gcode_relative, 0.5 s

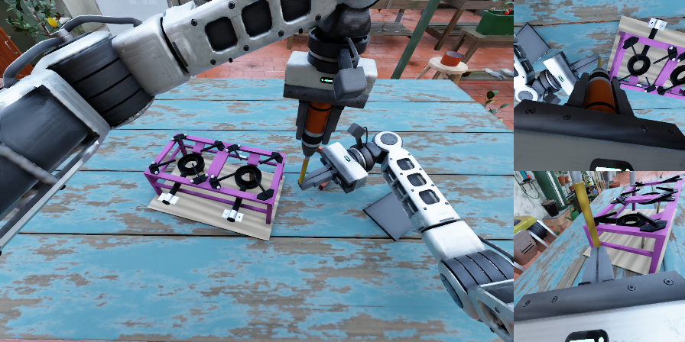R 404 -110 92, -34 92 -22, 94 35 -1, 1. L 400 -98 241, 0 -1 -100, 28 96 -1, 34. Base. Head 0 50. Camera 117 0 477, 64 0 -77, 0 -100 0

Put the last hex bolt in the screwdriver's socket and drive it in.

T1 G91 G1 X0.0 Y0.0 Z0.0 A0.0 B0.0 C0.0 S12.7
T2 G91 G1 X0.0 Y0.0 Z0.0 A0.0 B0.0 C0.0 S24.3
